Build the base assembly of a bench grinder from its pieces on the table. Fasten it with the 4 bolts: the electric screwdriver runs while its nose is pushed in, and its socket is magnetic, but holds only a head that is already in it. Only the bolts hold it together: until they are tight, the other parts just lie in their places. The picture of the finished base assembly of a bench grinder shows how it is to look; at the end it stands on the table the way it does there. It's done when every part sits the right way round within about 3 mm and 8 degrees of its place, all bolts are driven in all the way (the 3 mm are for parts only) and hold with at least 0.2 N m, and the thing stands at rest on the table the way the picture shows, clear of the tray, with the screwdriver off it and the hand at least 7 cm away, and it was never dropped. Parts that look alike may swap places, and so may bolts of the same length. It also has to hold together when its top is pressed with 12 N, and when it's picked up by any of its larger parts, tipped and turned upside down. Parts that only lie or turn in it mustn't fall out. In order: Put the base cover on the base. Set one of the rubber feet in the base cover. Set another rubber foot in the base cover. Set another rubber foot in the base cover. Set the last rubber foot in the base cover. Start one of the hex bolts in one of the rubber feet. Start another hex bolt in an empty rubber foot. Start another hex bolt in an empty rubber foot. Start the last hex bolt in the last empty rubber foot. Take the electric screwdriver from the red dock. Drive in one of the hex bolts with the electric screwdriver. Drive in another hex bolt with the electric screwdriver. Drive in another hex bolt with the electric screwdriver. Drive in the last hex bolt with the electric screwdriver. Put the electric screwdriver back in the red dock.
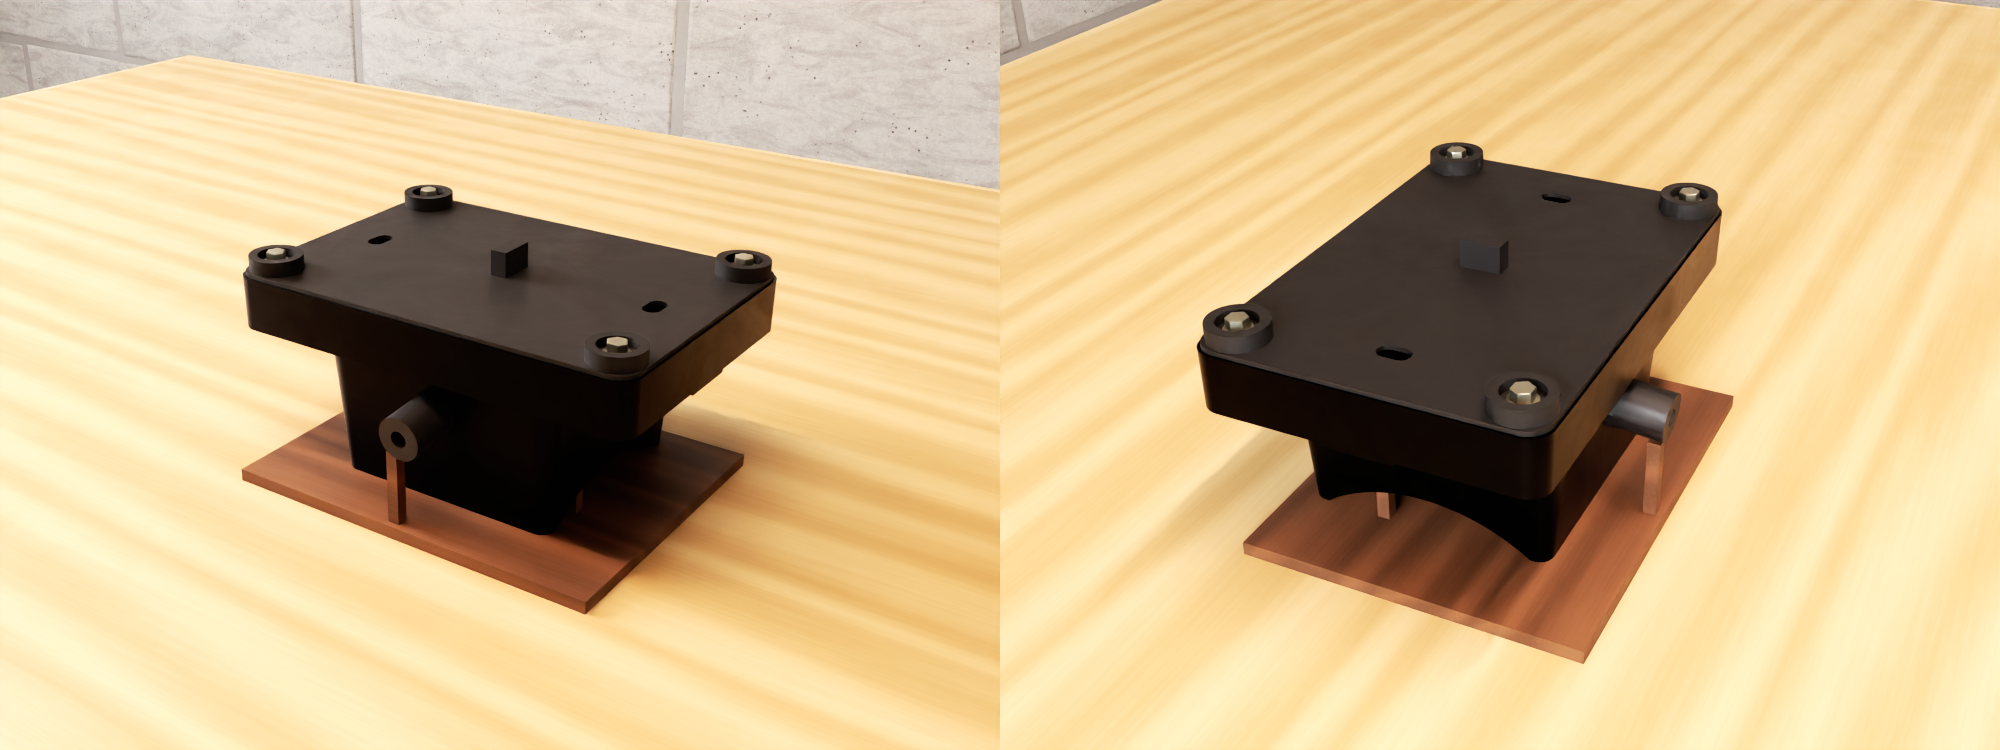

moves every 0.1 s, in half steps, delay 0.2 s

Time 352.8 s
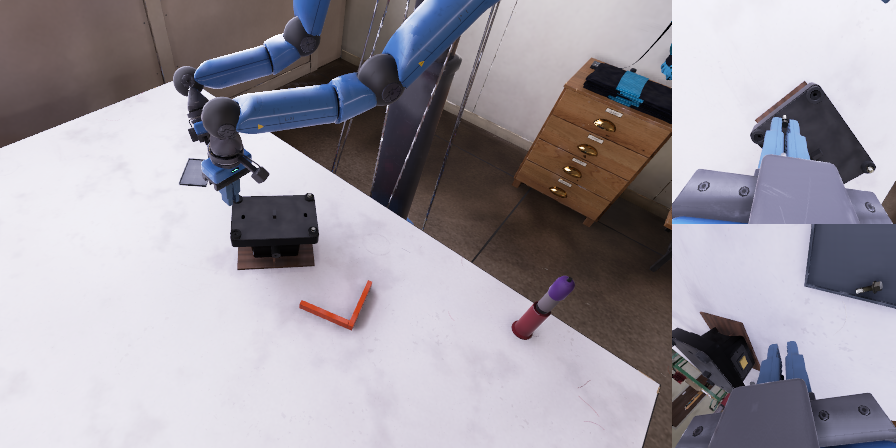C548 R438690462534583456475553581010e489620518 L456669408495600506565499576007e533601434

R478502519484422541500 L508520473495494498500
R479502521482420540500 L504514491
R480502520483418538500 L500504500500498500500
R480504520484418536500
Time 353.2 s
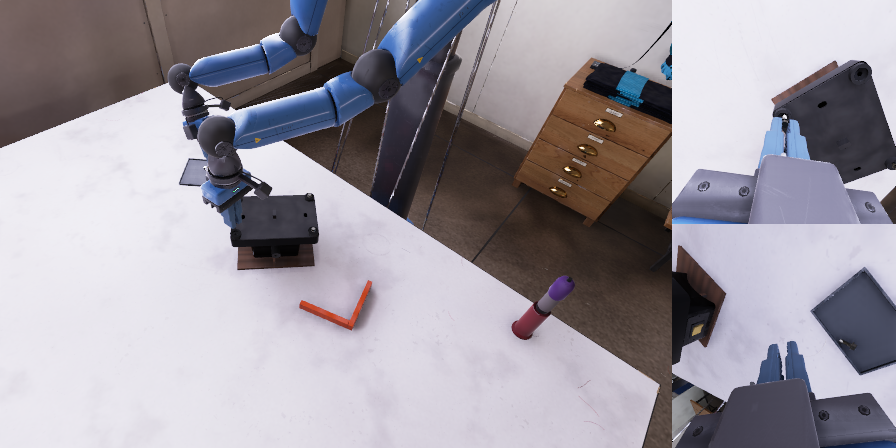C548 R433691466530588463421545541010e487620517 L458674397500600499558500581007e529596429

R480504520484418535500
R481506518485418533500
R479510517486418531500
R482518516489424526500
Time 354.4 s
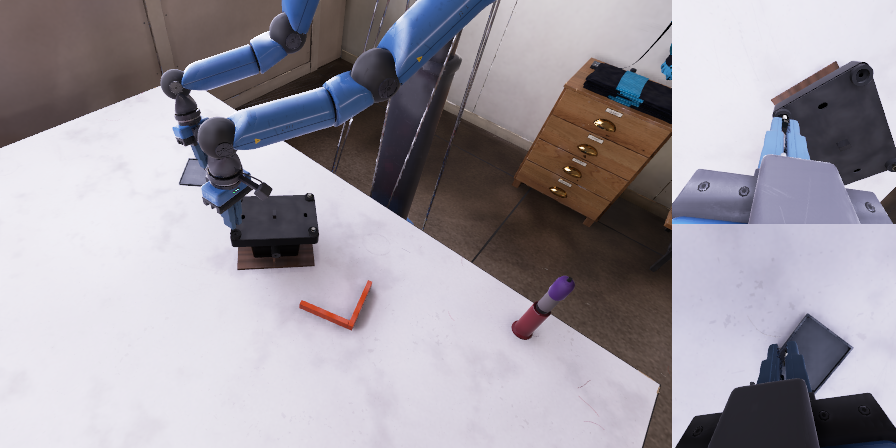C548 R425700474525594476430500429010e480618515 L458674397500600500558500582007e529596429

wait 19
L503500499
L509504495
L511510494
L510514492
L507514494
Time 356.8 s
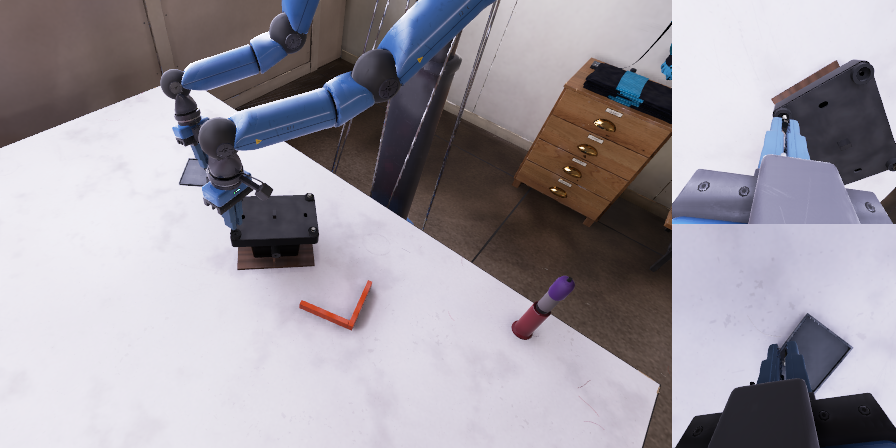C548 R425700474524594476430500429010e480618515 L459674397500600500558500582007e530597428

L503510497
L502506501500490500500
L502504501500474500500
R502500501 L501504503500460500500
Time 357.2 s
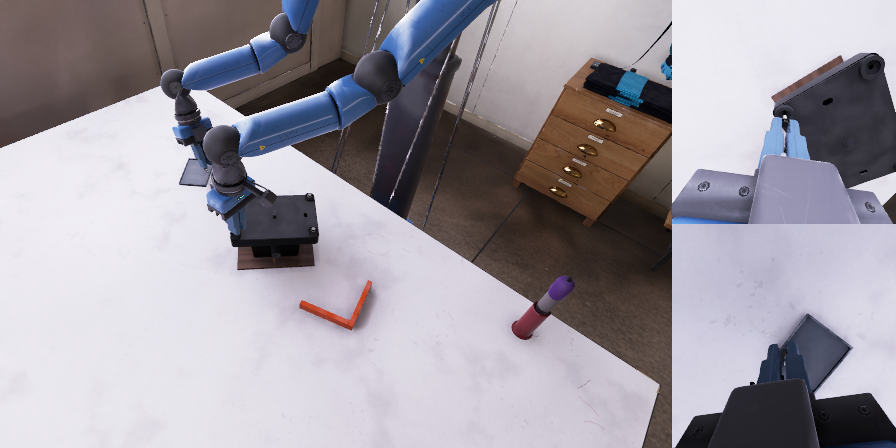C548 R425700474524594476430500429010e480618515 L460677396500600500557500582007e530596428

L501504503500450500500
L501502503500446500500
L503502503500446500500
L503502503500446500500
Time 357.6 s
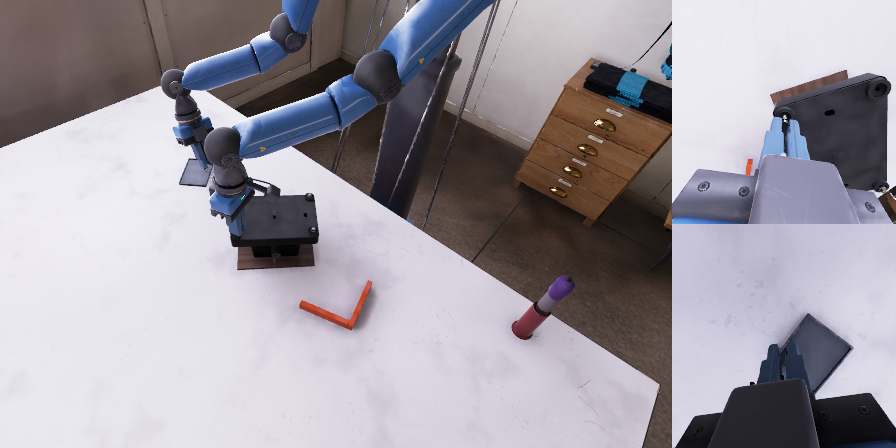C548 R425700474524594476430500429010e481618515 L461678396500600500527500596007e530597428

L501502503500444500500
L498500504500448500500
L498500504500454500500
L501500503500466500500
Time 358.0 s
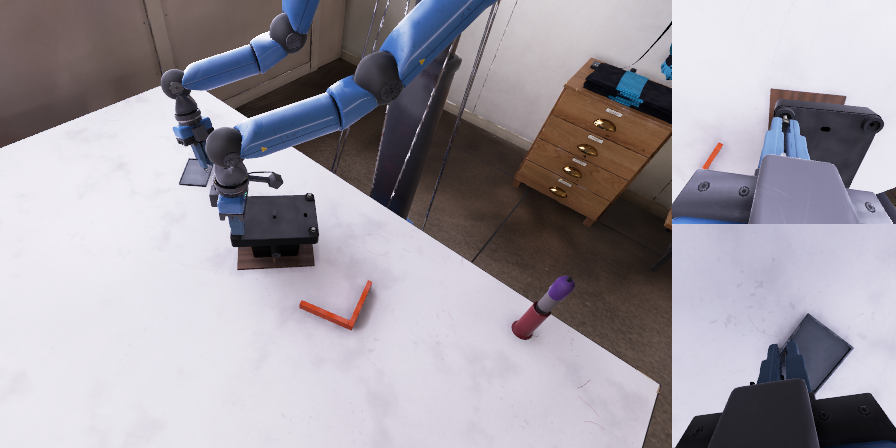C548 R425700474524594476430500429010e481618515 L461679397500600500486500599007e530597429

L501498503
hold
L500500500
hold
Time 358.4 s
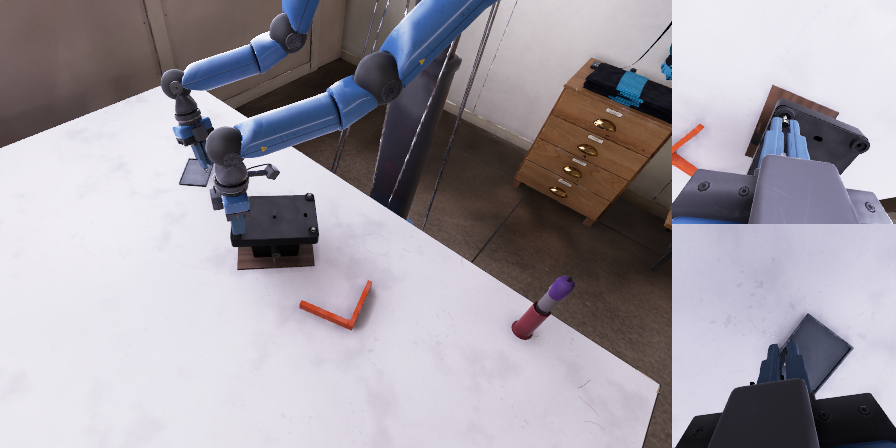C548 R425700474524594476430500429010e481618515 L461678397500600499466500594007e531597429

hold
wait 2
L500498500500498500500
L501500503500476500500
L498500504500444500500
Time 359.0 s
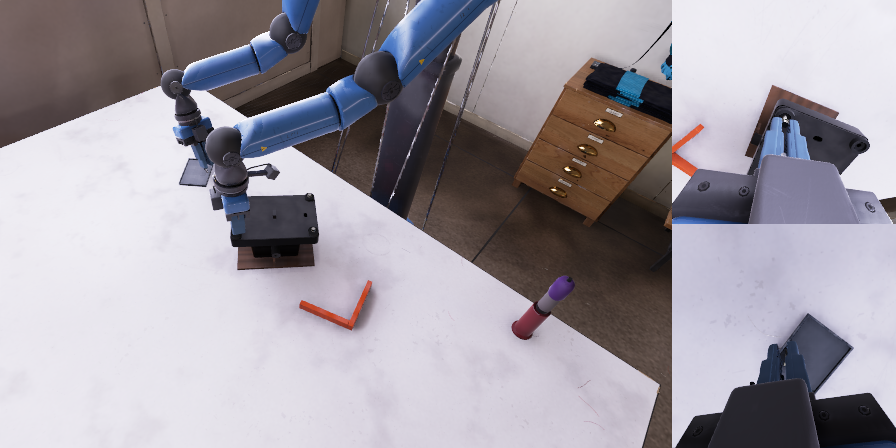C548 R425700474524594476430500429010e481618515 L461679397500600500467500594007e530597429

L498500504500426500500
L498500504500422500500
L498502504500422500500
L495502502500422500500
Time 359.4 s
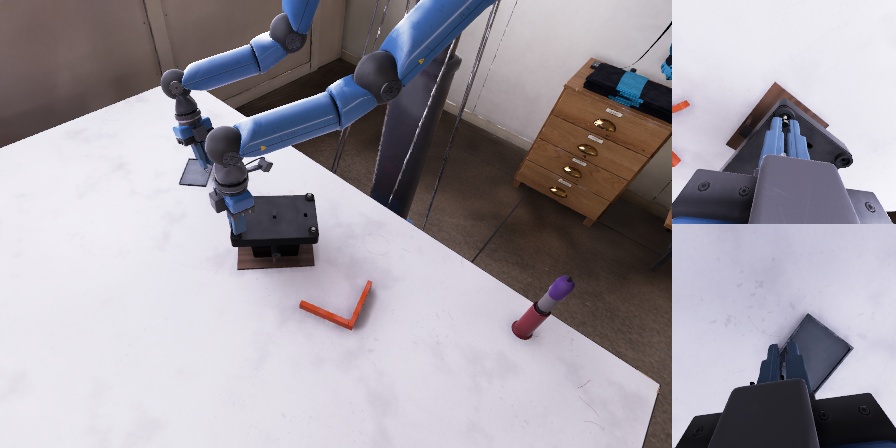C548 R425700474524594476430500429010e481618515 L460679398500600499430501571007e530597429

L495502502500422500500
L495502502500422500500
L496502500500422500500
L496504500500422500500
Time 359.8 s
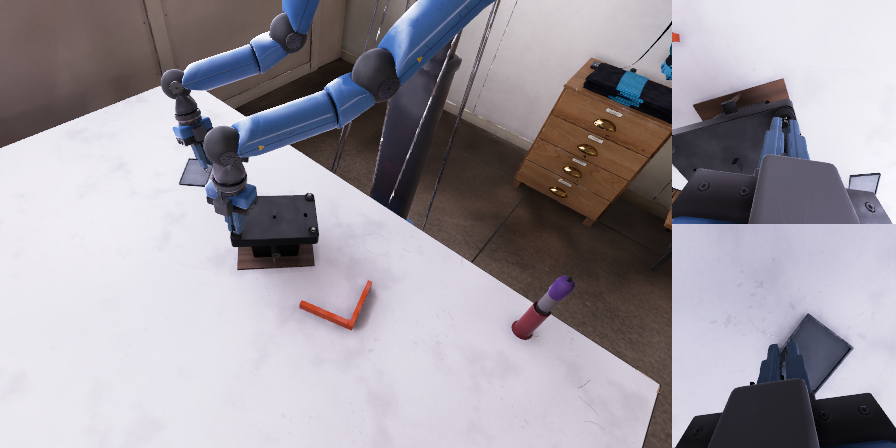C548 R425700474524594476430500429010e481618515 L459680399501600500402501519007e529596429

L496504500500422500500
L495504498500422500500
L495502498499422502500
L496502498499422502500
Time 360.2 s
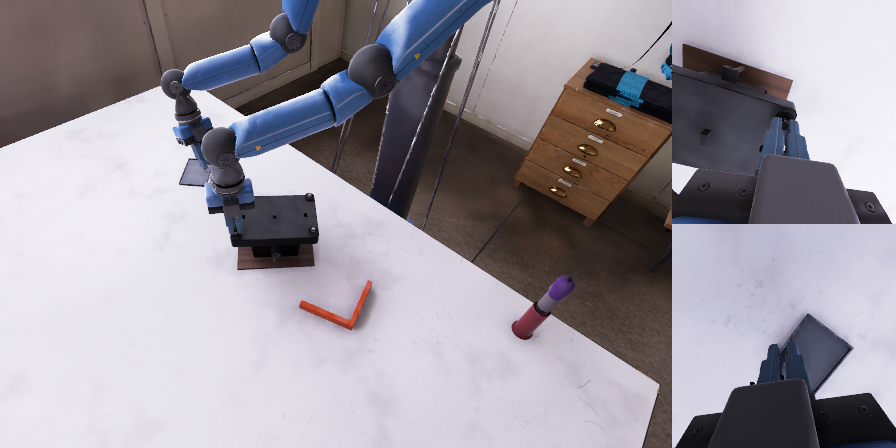C548 R425700474524594476430500429010e481618515 L458680398501600500408501460007e526593428

L495502498500422500500
L495502496500422500500
L498502495500422500500
L501502494500422500500
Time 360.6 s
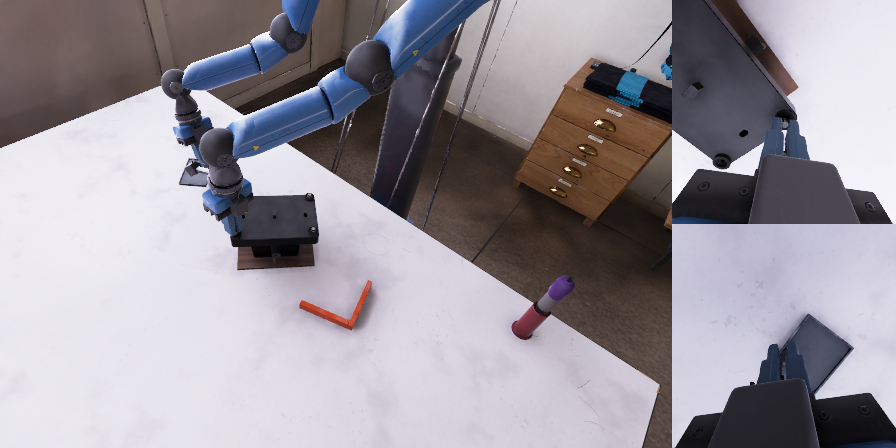C548 R425700474524594476430500429010e481618515 L457680398501600500447500415007e524590427

L500502496499422502500
L500502496499424502500
L499502497500446500500
L501502498500478500500
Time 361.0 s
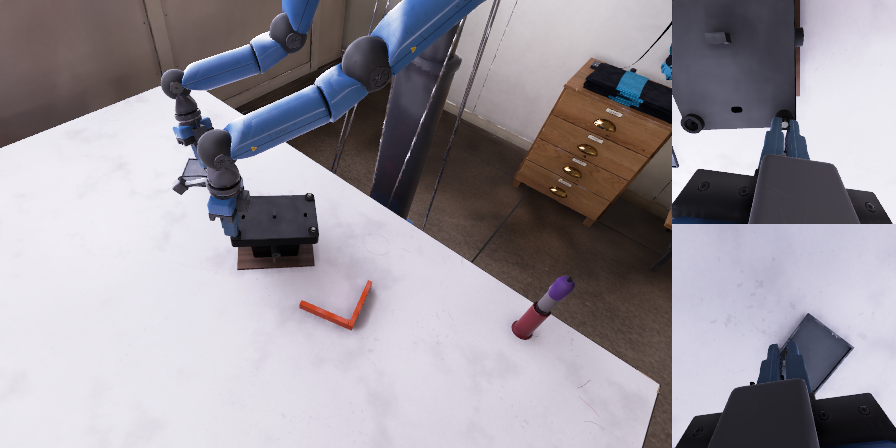C548 R425700474524594476430500429010e481618515 L457680396500600500504500400007e524590426

L500502500
L500502500500500500500
hold
hold
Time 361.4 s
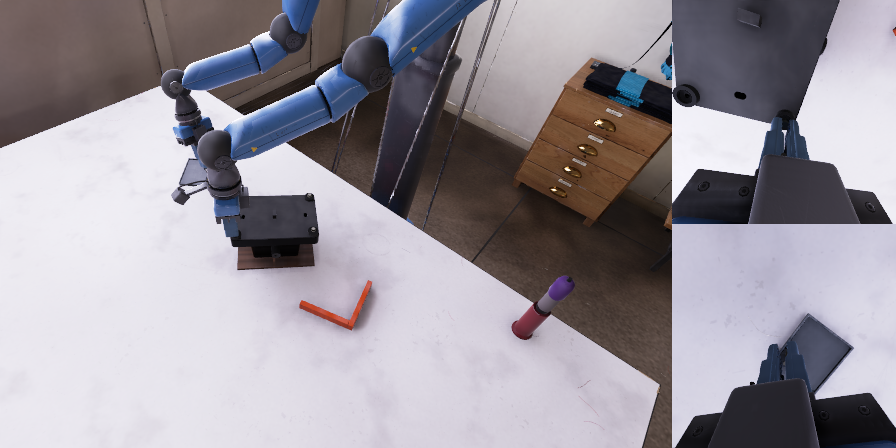C548 R425700474524594476430500429010e481618515 L457680396500600500521500402007e523589426

L500502500500514500500
L500502504500552500500
L499502506500588500500
L501502507500602500500
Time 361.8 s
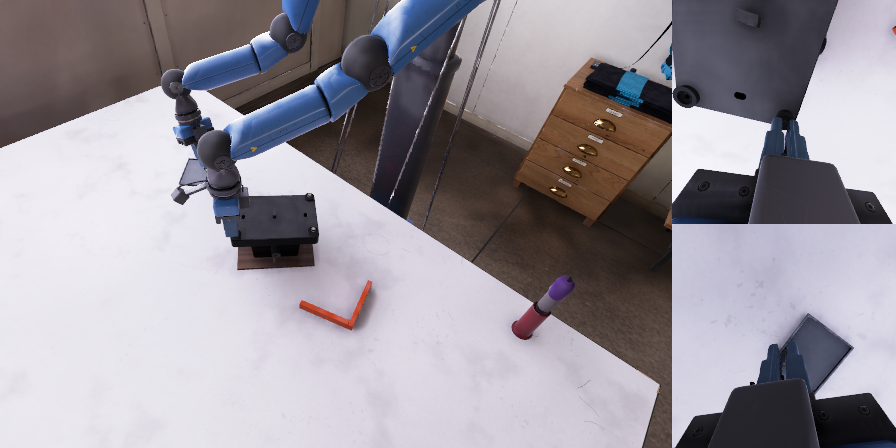C548 R425700474524594476430500429010e481618515 L457680396500600500512500401007e523589426

L504502506502604501500
L504502506502604501500
L505502504500604500500
L505502504500604500500
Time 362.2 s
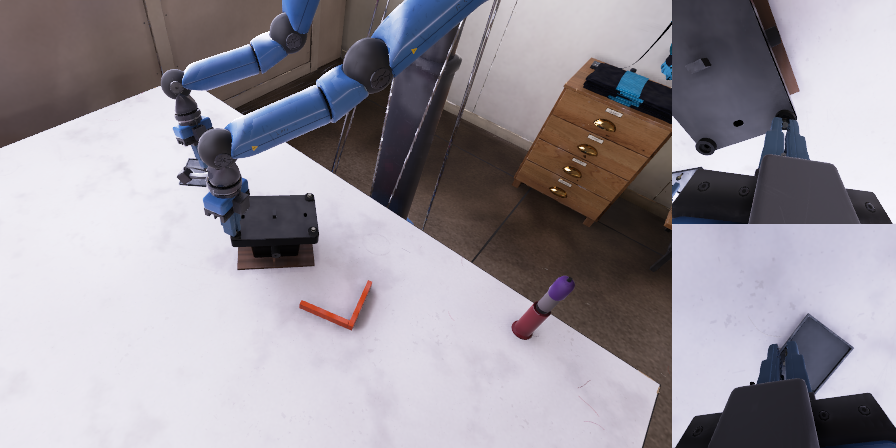C548 R425700474524594476430500429010e481618515 L457680398500600500441500419007e525592427

L507504503500604500500
L508504501500604500500
L509504500500604500500
L509502500500604500500
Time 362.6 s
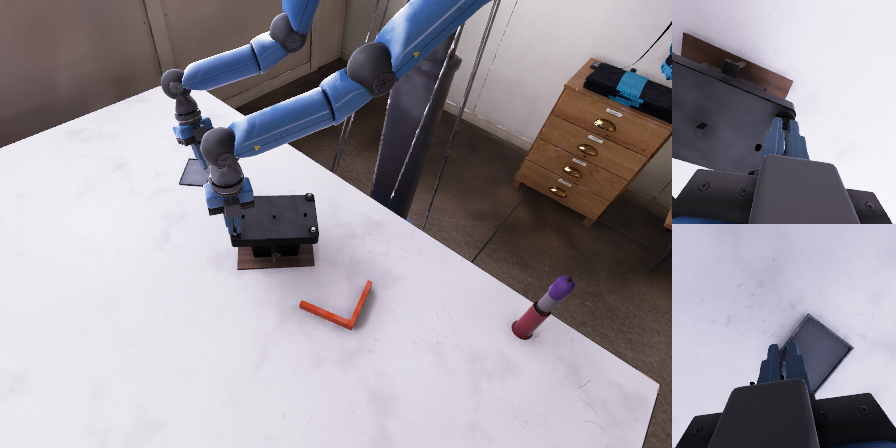C548 R425700474524594476430500429010e481618515 L458680399500600499401500484007e527594429

L508502497501604498500
L506502496501604498500
L507502494500604500500
L505502494500604500500
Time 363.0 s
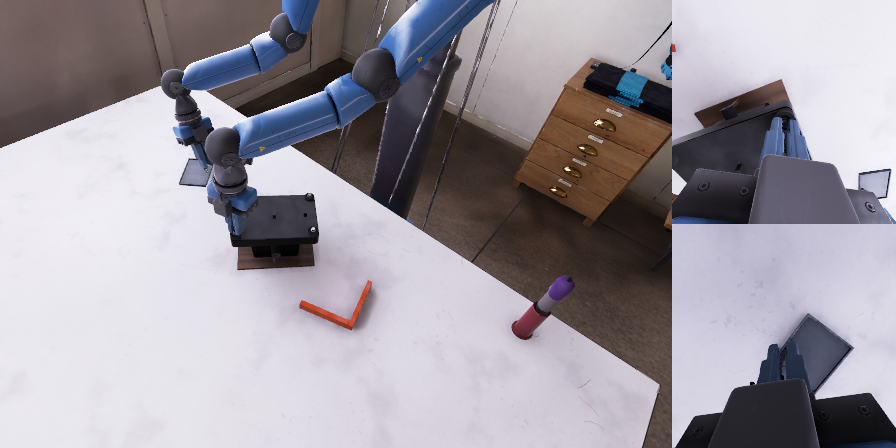C548 R425700474524594476430500429010e481618515 L460680398500600499419501559007e529596429

L503502493500604500500
L502504495500604500500
L501502494500604500500
L499502493500604500500
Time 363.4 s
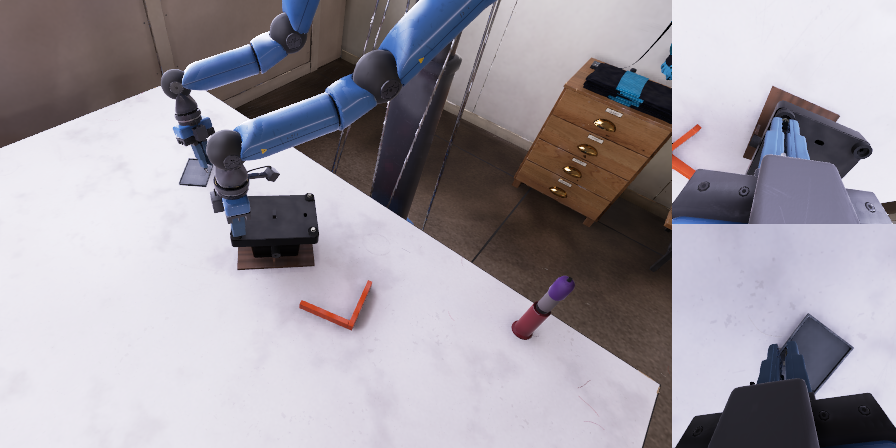C548 R425700474524594476430500429010e481618515 L461680397500600500484500599007e530596428

L496502494498602499500
L496502494498602499500
L495502496500602500500
L494502495500602500500
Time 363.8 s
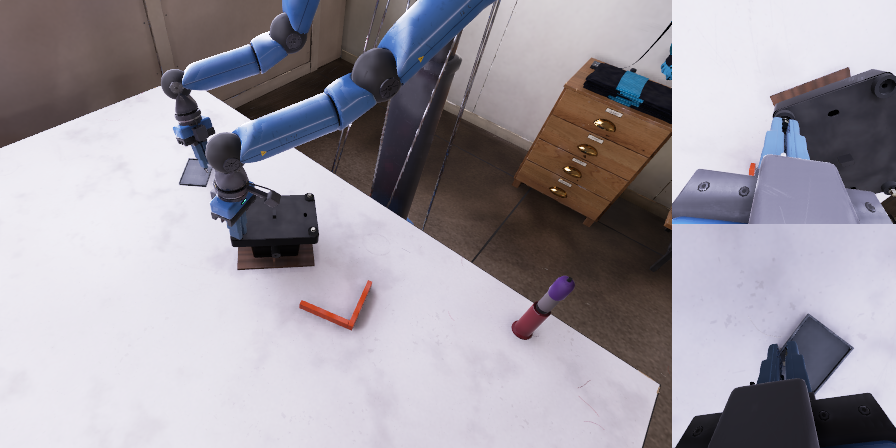C548 R425700474524594476430500429010e481618515 L461681395500600499558500581007e528594427

L493502497499602502500
L492502499499602502500
L492500499499602502500
L491500500500602500500
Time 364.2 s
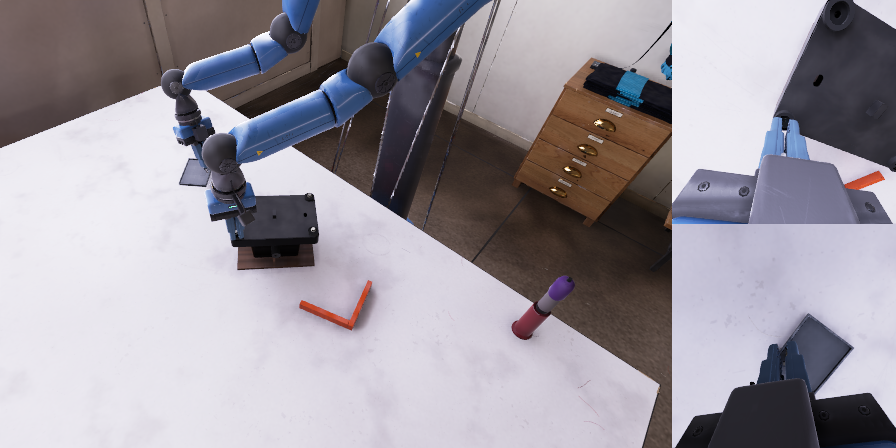C548 R425700474524594476430500429010e481618515 L459681394500600500599500516007e526592426

L493500501500602500500
L492500503499602502500
L494500504499588502500
L495498502499550502500
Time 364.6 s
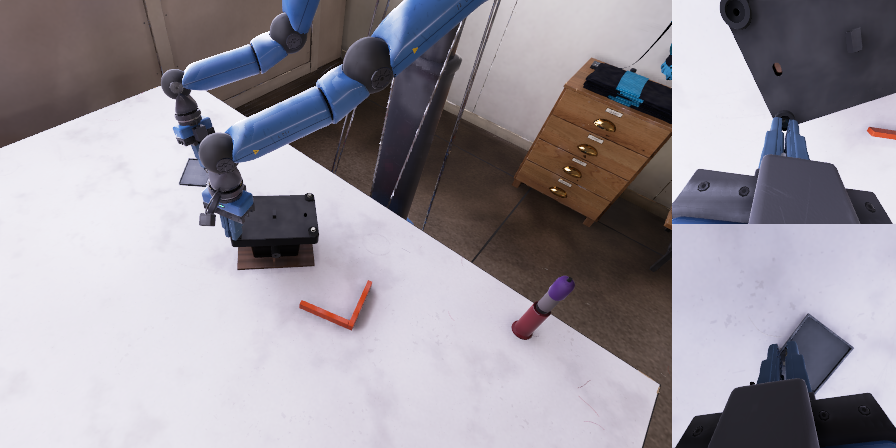C548 R425700474524594476430500429010e481618515 L458681395500600500581500442007e524590426

L497498501502516501514
L497498501502502501509
L498498499500498500500
hold
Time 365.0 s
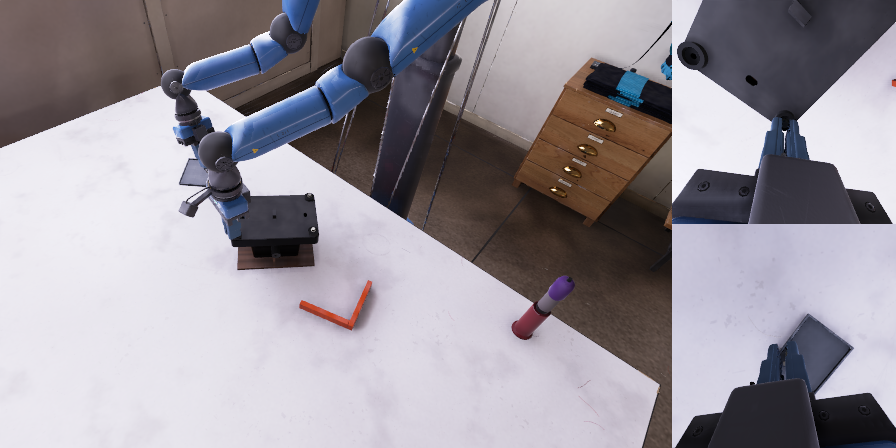C548 R425700474524594476430500429010e481618515 L457681395500600500559500419007e524589426

L502498501500488500500
L503500499500450500500
L506500496500416500500
L506500496500404500500
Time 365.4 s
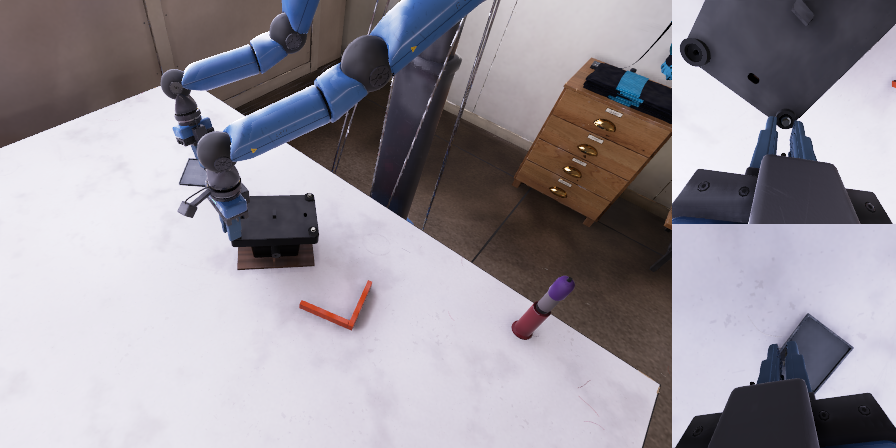C548 R425700474524594476430500429010e481618515 L457680395500600500566500425016e524589426

L507502499500402500500
L505500498500402500500
L506500501500404500500
L506500501500404500500
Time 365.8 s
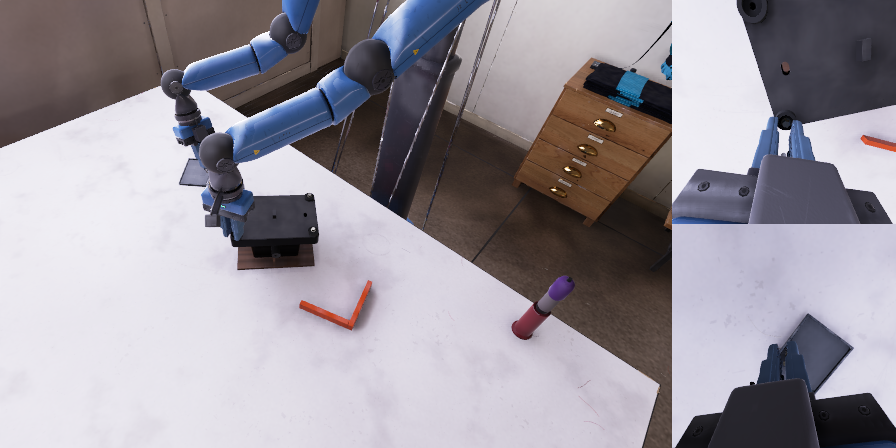C548 R425700474524594476430500429010e481618515 L458680394500600500598500479016e525591426

L507500503500402500500
L507500503500402500500
L506500505500402500500
L505498504500404500500
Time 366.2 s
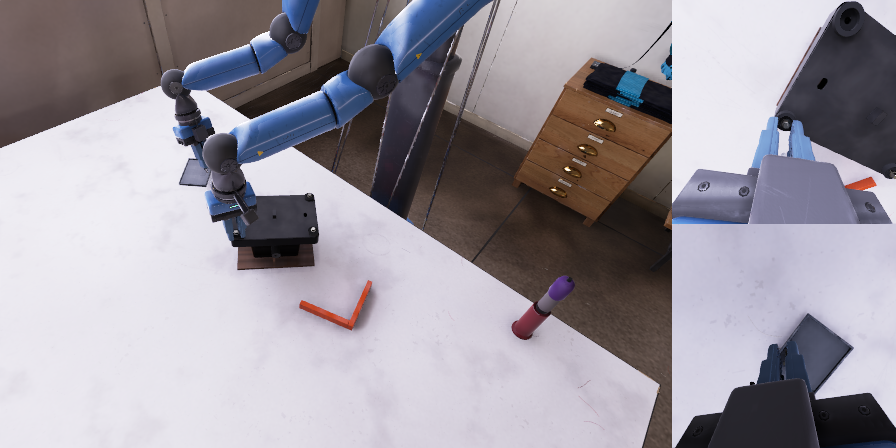C548 R425700474524594476430500429010e481618515 L460681395500600500586500551016e528594427

L504500506501404498500
L501498507500402500500
L501498507500414500484
L500500504500452500500
